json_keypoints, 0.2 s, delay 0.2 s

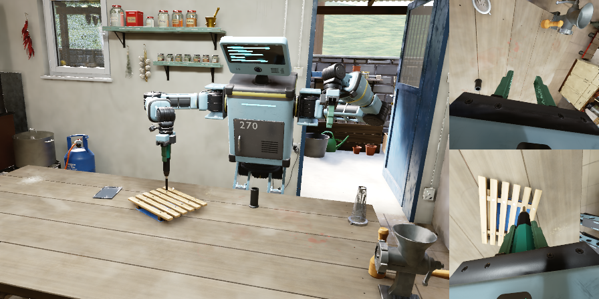R 398 -389 211, 0 0 -100, -100 7 0, 29. L 457 330 441, 42 0 -91, 91 0 42, 44. Base. Camera 1877 246 691, -94 -22 -26, -24 97 3
{"right": {"points": [398.2, -389.4, 330.6, 423.0, -390.9, 210.7, 373.9, -387.7, 210.6]}, "left": {"points": [406.9, 330.3, 550.0, 486.3, 330.1, 454.5, 428.4, 330.2, 427.7]}, "base": [0.0, 0.0, 0.000]}

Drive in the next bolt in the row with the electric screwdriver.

{"right": {"points": [398.1, -389.2, 329.1, 408.5, -389.8, 209.2, 388.2, -388.5, 209.1]}, "left": {"points": [406.6, 330.3, 550.0, 486.0, 330.1, 454.6, 428.1, 330.2, 427.8]}, "base": [0.0, -0.1, 0.000]}
